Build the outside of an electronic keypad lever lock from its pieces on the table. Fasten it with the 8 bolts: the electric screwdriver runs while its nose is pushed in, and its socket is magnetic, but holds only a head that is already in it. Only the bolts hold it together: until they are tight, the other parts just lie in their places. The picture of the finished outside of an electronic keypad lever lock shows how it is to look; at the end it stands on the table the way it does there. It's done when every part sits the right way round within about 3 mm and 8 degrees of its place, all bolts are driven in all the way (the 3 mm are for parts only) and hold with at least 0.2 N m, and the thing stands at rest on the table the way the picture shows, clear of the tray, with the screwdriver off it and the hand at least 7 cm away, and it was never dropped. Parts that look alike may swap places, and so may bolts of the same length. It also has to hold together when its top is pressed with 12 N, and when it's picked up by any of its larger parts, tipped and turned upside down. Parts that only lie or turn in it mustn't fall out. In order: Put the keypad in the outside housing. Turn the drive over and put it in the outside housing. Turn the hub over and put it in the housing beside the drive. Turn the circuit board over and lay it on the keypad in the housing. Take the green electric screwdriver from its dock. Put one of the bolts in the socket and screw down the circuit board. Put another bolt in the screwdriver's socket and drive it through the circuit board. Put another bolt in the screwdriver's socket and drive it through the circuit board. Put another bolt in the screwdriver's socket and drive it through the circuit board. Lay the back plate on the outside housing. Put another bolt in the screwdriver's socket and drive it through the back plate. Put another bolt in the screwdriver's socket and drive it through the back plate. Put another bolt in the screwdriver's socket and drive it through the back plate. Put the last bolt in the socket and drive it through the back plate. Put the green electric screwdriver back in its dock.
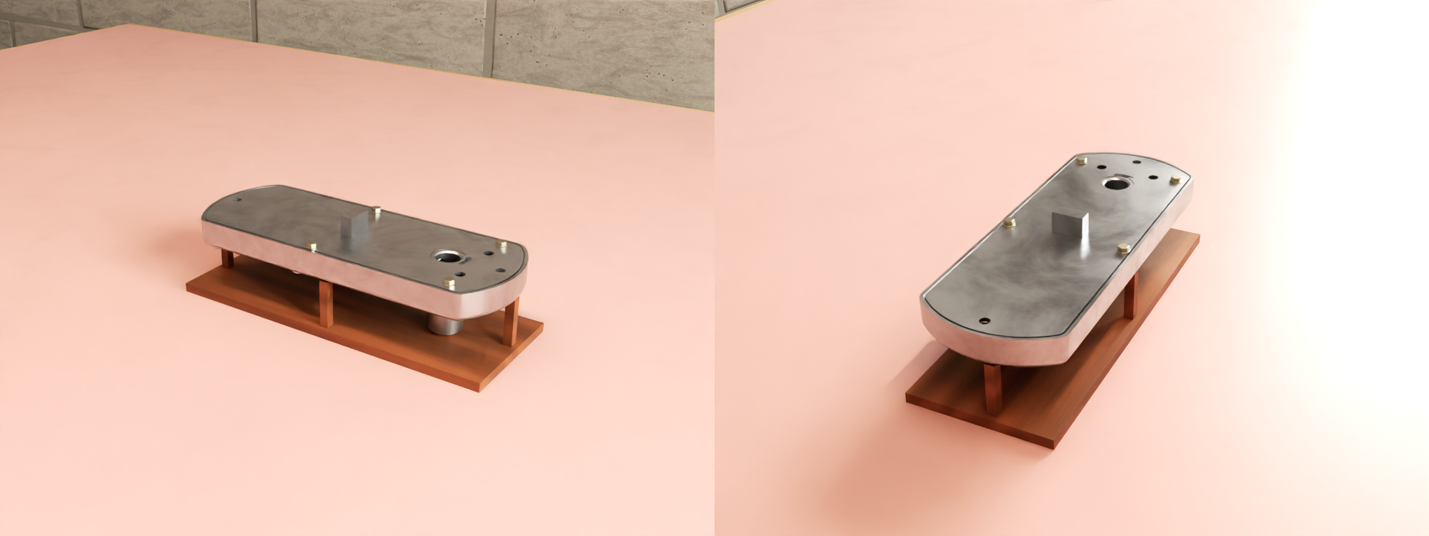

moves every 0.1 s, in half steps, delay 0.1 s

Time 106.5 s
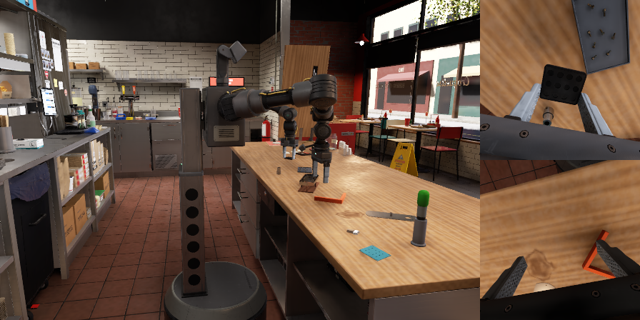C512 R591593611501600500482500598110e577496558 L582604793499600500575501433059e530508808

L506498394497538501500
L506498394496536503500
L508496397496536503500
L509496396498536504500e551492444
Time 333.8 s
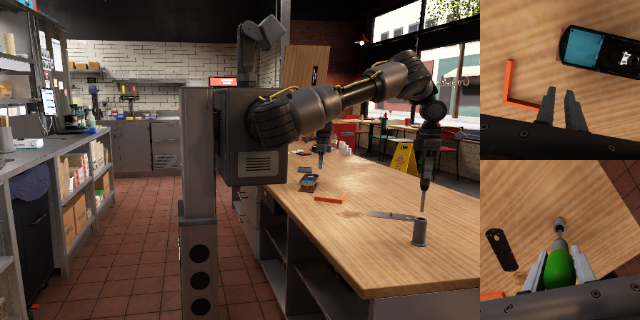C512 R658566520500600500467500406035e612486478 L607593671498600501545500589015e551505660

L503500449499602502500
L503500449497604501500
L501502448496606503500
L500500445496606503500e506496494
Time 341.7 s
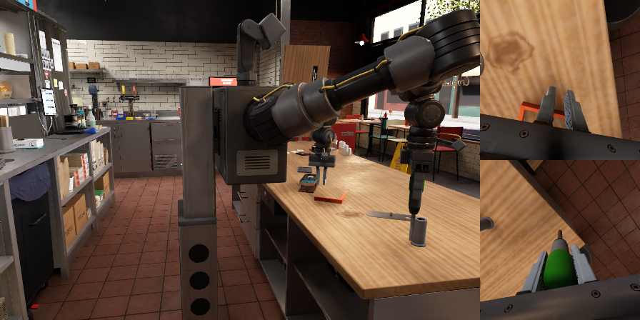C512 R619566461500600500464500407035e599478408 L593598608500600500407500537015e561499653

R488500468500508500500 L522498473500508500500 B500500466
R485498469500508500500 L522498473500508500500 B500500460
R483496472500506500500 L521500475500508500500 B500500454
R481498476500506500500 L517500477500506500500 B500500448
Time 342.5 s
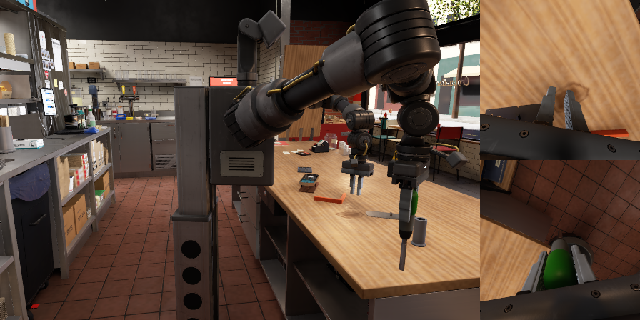C512 R592566420500600500434500425035e560480377 L620598567500600500426500568015e599499622

R482498483 L507500479 B500500424
R484498487500504500500 L503500481500504500500 B500500421
R484498491500504500500 L502500483 B500500416
R484498491500504500500 L501498485500504500500 B500500415
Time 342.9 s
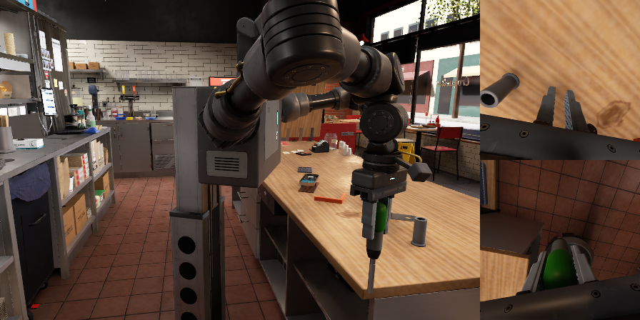C512 R565566399500600500417500444035e524482363 L629598534500600500446500584015e621500592

R485496494 L501500487 B500500412
R489496496500502500500 L499500490 B500500412
R491496500500502500500 L498500492500502500500 B500500411
R496498500 B500500411
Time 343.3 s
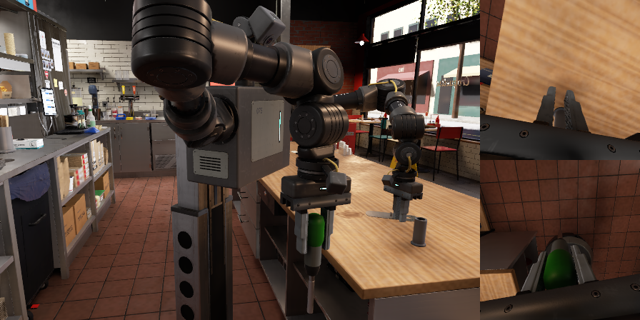C512 R532566384500600500405500469035e483482360 L629598497499600500470500595015e637500555

R497498501 L499498497 B500500410
L500498500 B500500412
R501498503 L501498503 B500500414
R505498503 L502500508 B500500417
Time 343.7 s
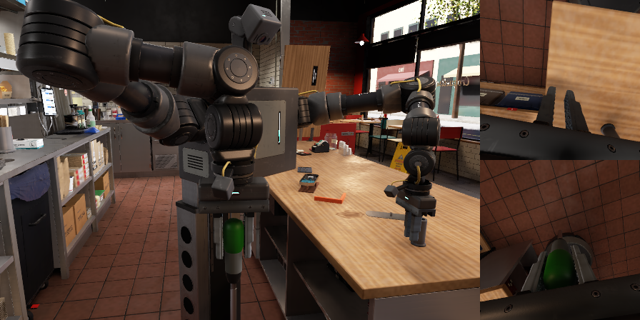C512 R497566379500600500400500494035e443483369 L620597463499600500496500600015e642500517

R510496503500498500500 L505500512498498499500 B500500418
R512496500 L505500512 B500500422
R514496499500496500500 L507500513500496500500 B500500426
R517498498e518490496 L508500514 B500500430
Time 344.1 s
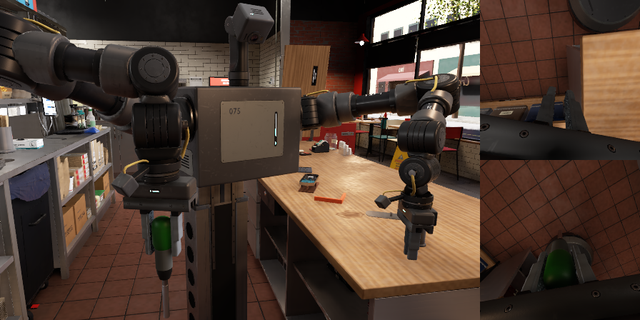C512 R468566382500600500401500516035e412482384 L606597437500600500518500598015e640500485

R520498497498496499500 L512500516500496500500 B500500436
R521498495498496499500 L515500518500496500500 B500500441
R523496496500494500500 L516500520500494500500 B500500446
R523498495 L516500520500494500500 B500500453
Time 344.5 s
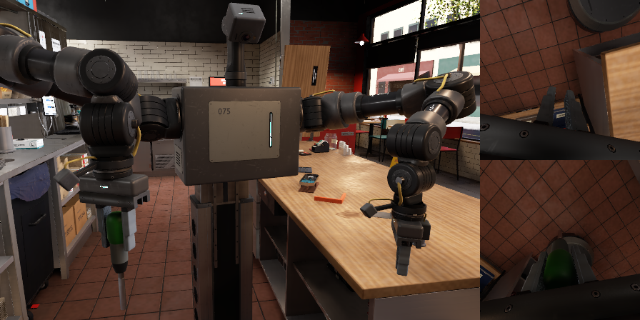C512 R448566388500600500405500531035e392481401 L593597421500600500533500594015e634500460

R525498491500494500500 L519500520500494500500 B500500458
R526498489500494500500 L522500519500494500500 B500500465
R529496489500494500500 L521500520500494500500 B500500472
R532498488500494500500 L523500524500494500500e520494522 B500500479
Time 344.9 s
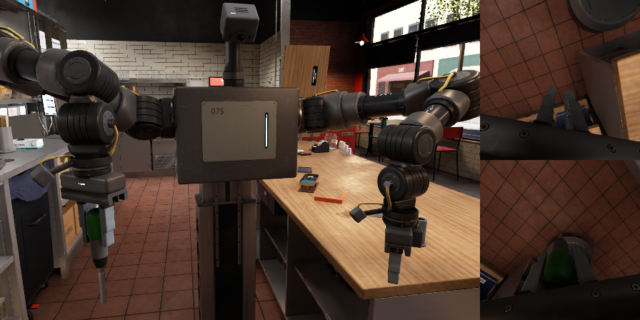C512 R438566392500600500408500538035e383480411 L586597414500600500540500592015e630500447

R532498488499492502500 L524500522500494500500 B500500486
R530498487499492502500 L524498522500494500500 B500500493
R530496487500494500500 L524500522500494500500
R526498489500494500500 L523500520500494500500
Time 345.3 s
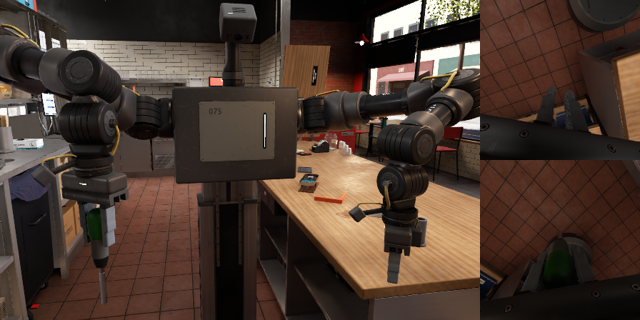C512 R439566391499600500407499537035e385479413 L587597415500600500539500592015e630499445

R519498494 L515500515500496500500
R511498497498498499500e511492497 L509500509500496500500
hold
hold
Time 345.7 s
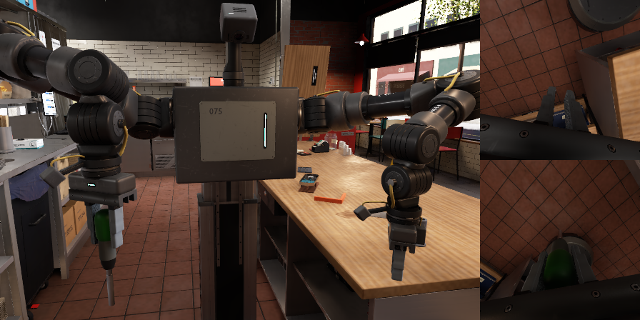C512 R443566390500600500406500535035e389478411 L590598418500600500536500593015e633500448

hold
hold
hold
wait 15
B499500500
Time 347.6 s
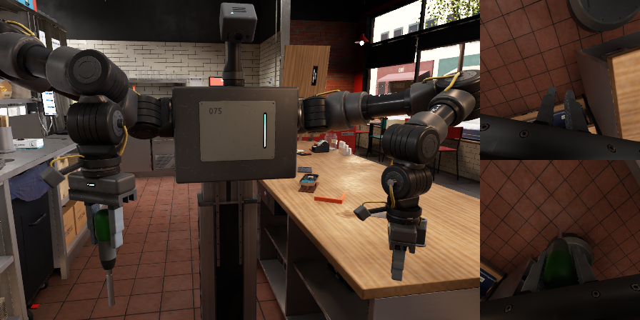C512 R443566390500600500406500535035e389478411 L590598418500600500536500593015e634500449

B496500500
B491500500
B485500500
B480500500
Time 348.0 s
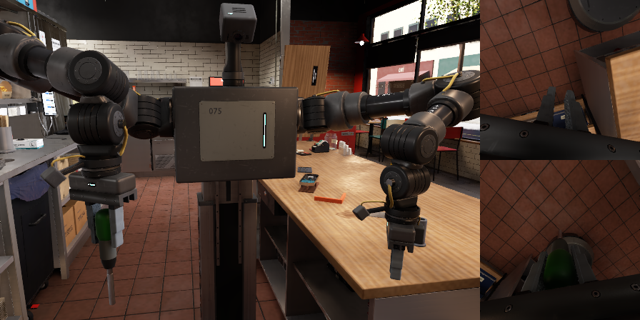C512 R443566392500600500406500535035e388478412 L589598420500600501536499593015e633500450

B475500500
B470500501
R502498501 L501500503 B465500501
B461500501
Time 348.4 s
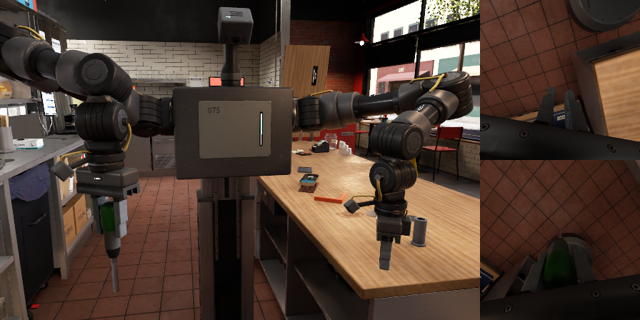C512 R441566403500600500406500535035e386478422 L587598431500600501536499593015e631500460

B456500500
R498496504 L499498502 B451500500
B447500501
R498496504 B443500501
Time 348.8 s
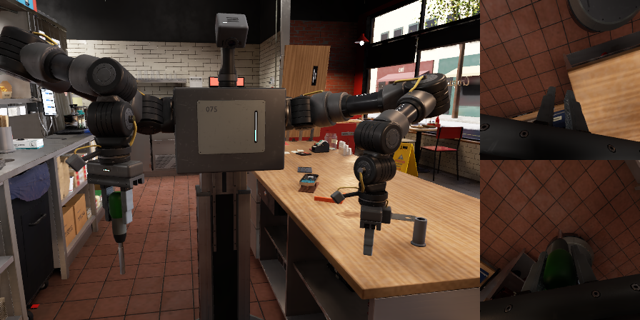C512 R437566421500600500406500535035e383478439 L584598449500600501536499593015e628500478

L501498503 B440500501
R502498501 B437500501
R502498501 B433500501
B430500501
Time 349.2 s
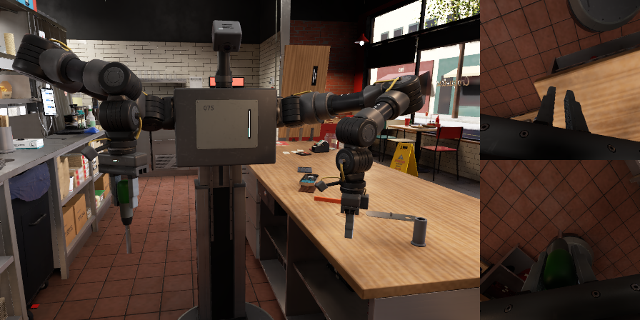C512 R433566445500600500406500534035e379478463 L579598474500600500536500593015e624500502

B428500501
B427500501
B425500501
B423500501
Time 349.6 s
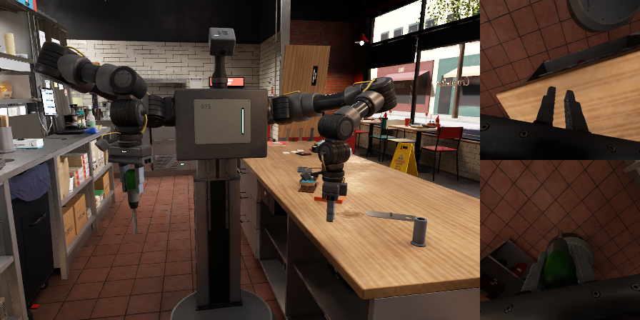C512 R427566475500600499406500534035e373478492 L574597504500600500535500594015e618500532

B422500501
B422500501
B421500501
B421500501
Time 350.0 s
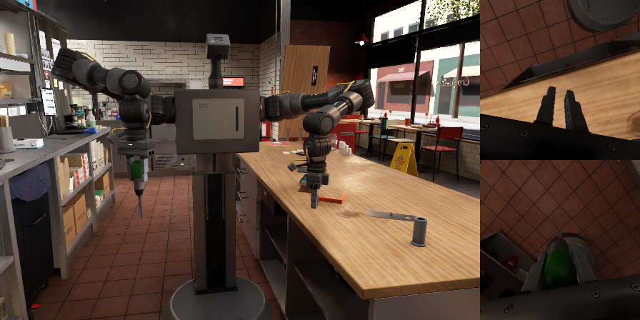C512 R421566507500600500406500534035e367478523 L568598536500600500535500594015e612500564

B422500501
B423500501
B423500501
B425500501
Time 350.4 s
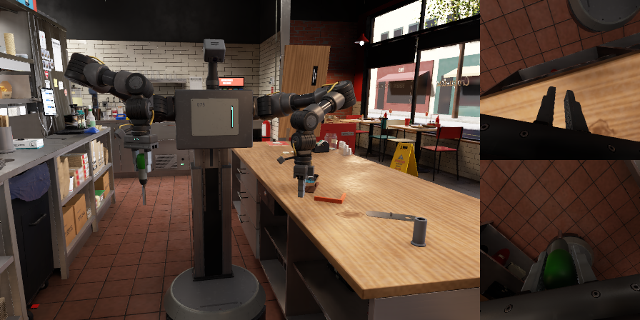C512 R415566538500600500406500534035e361478554 L561598568500600500535500594015e606500596

B427500501
B430500501
B432500501
B435500501
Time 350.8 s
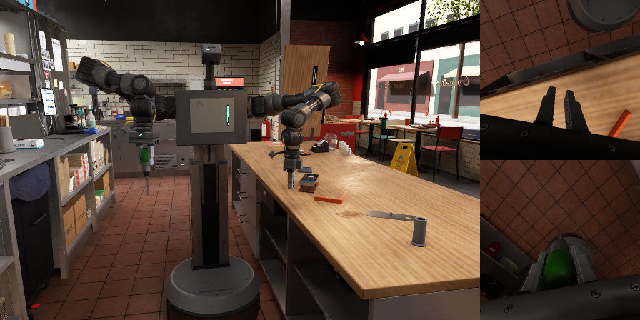C512 R409566568500600499406500533035e355478584 L556597598500600500535500594015e600500626

B437500501
B442500501
B445500501
B448500501
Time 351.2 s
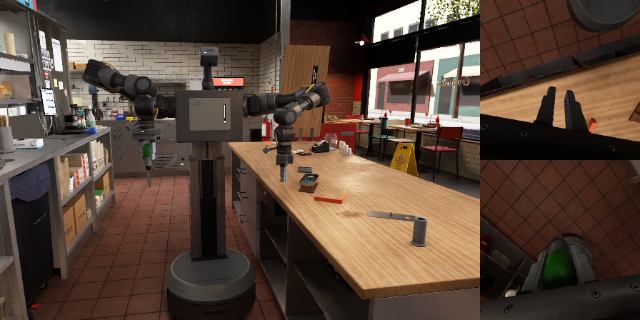C512 R404566593500600499406500533035e350478609 L551597623500600500534500594015e595500652

B453500500
B458500500
L499502497 B462500500
B467500501
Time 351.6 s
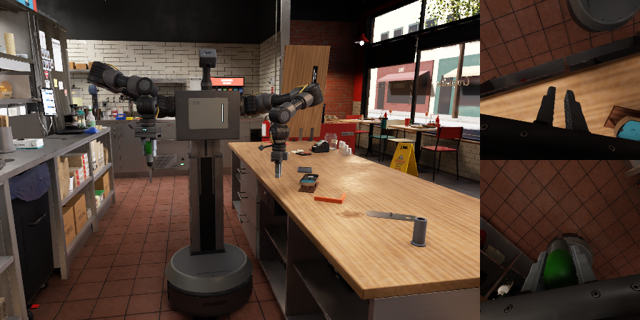C512 R401566611500600499406500533035e346478629 L547597642500600500534500594015e590500672

B472500501
L501500498 B477500500
B482500500
B488500500
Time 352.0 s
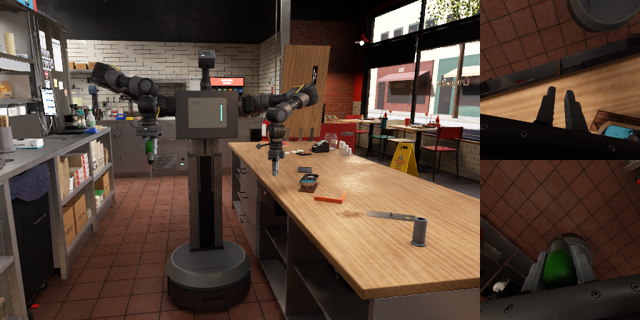C512 R399566622500600499406500533035e344478641 L545598653500600500534500594015e588500684

B493500500
B497500501
R502500496 L504502502 B500500505
R509498496500498500500 L509500509500498500500 B501500513
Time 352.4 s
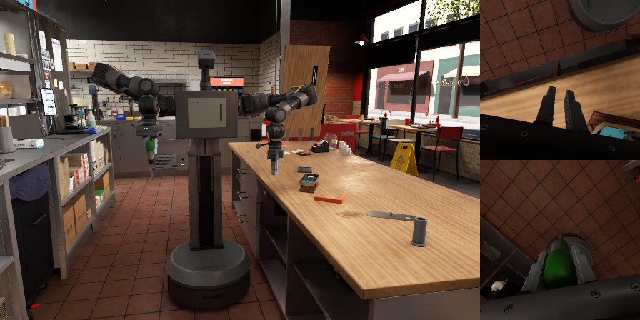C512 R398566624500600500405500533035e343478644 L544598656500600500534500594015e587500687

R523498492500494500500 L517500519500494500500 B500500522
R535496490500492500500 L524500527500492500500 B500500531
R542496491500492500500 L528500532500492500500 B500500539
R541496493500492500500 L527500531500492500500 B500500547
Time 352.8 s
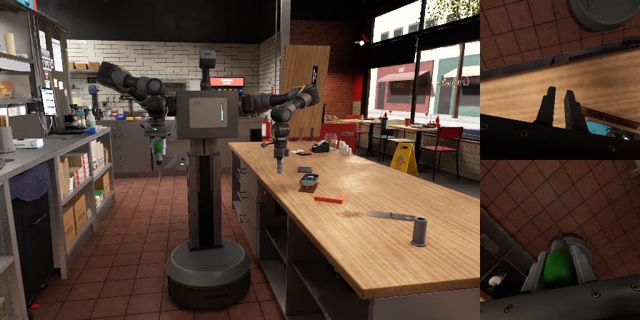C512 R412566620500600500403500522035e353478637 L553598666500600500524499597015e593500698

R538498493500492500500 L522500530500492500500 B500500554
R532498495500492500500 L519500531500492500500 B500500559
R531498497498494499500 L516500529500494500500 B500500565
R530498500498494499500 L512500527500494500500 B500500571
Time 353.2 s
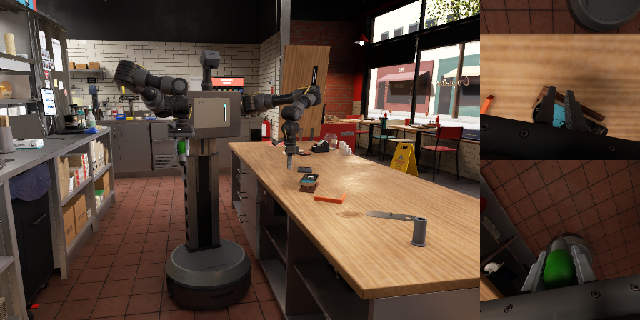C512 R440566615500600500400500501035e378477622 L569598690500600501502499600015e602501728

R529496502500494500500 L511500526500494500500 B500500576
R526496503500494500500 L509500525500494500500 B500500580
R521496503 L506498522 B500500583
R516498504498496499500 L503498520500496500500 B500500585
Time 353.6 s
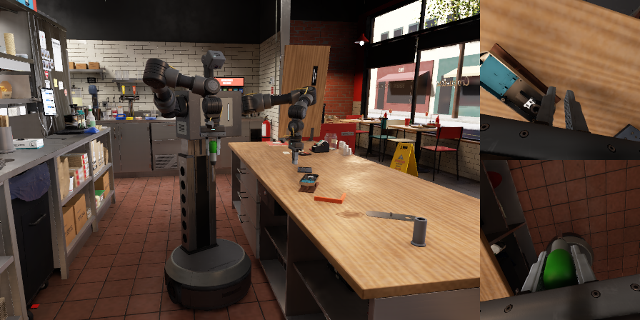C512 R475566618500600500403500475035e413477611 L580598724500600501477499597015e604501768

R513498505 L500498516 B500500587
R509498505 L500500512500498500500 B500500587
R505498503500498500500 L501500507 B500500587
R501498503 B500500587
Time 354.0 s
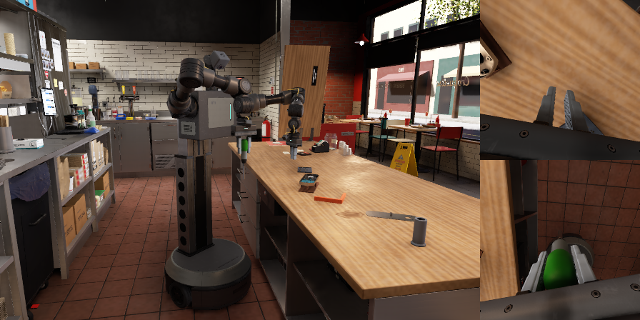C512 R510566630501600500413500451035e451477607 L582598760500600500452499588015e594502809

R497498501 B500500585
R494498499500502500500 L499498497 B500500582
R491498495 L500498491 B500500578
R487498491500504500500 L503498486500502500500 B500500574
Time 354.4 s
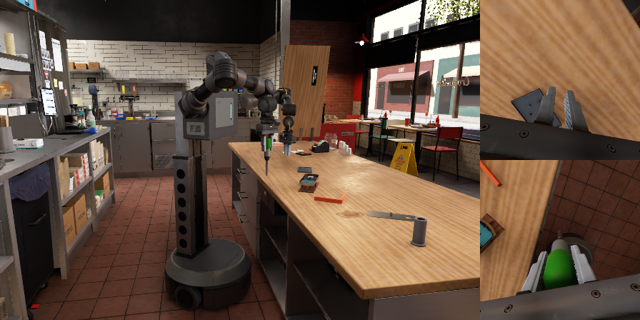C512 R536566648501600500427500431035e485477612 L576598792499600500432499573015e575502843

R487498486 L505500482500504500500 B500500570
R484498484500504500500e484494491 L506500481500506500500 B500500563
R482498483500504500500 L508500477500506500500 B500500558
R481496480500506500500 L511498476500506500500 B500500550
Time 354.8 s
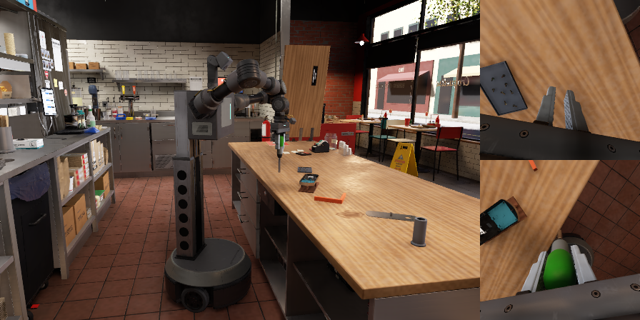C512 R552566665500600500440500420035e510477621 L567598813499600500421499561015e556501864

R481496476500508500500 L513498473501506498500 B500500543
R479498472500508500500 L516498470501506498500 B500500535
R478500470500508500500 L517500468500508500500e525492468 B500500527
R478500470500508500500 L520500468500508500500 B500500519
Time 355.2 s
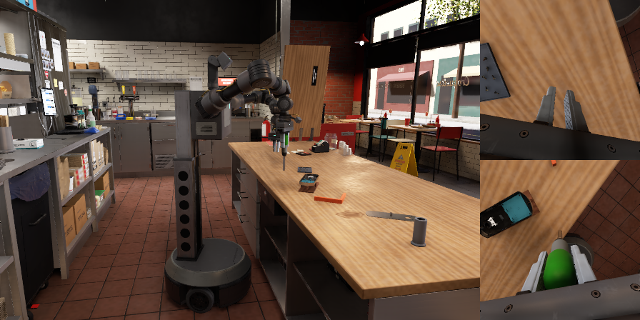C512 R558566673501600500446500416035e523477626 L562598822500600500416500555015e544501872

R478498470500508500500 L518500467500508500500 B500500511
R476498469500506500500 L518500467500508500500
R480498471500506500500 L516498470500508500500
R485498478500506500500 L513498475
